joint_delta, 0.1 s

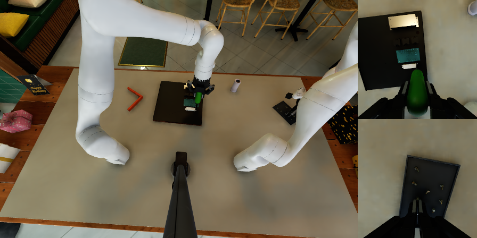R joints -33 42 21 107 -25 35 113, 364 -654 28, 0 0 -100, 69 -72 0, 2. L joints 39 35 -24 84 15 63 -55, 364 -77 186, 0 -1 -100, -17 -98 1, 32. Camera -98 3 805, 45 2 -89, 5 -100 0

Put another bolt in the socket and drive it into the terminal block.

R500501500500500499500498 L500500500501500498500490
